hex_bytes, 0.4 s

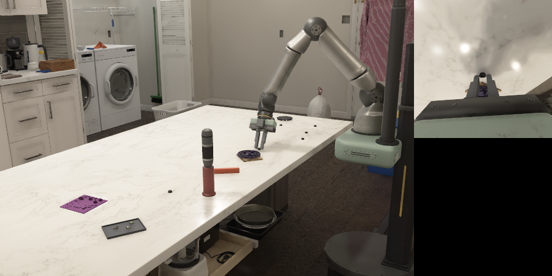R 215 582 1868, -23 87 -45, 89 0 -46, 16. Base. Camera 604, -1 28 96, 100 3 0

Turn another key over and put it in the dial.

7C67FF794800800800E28800800800
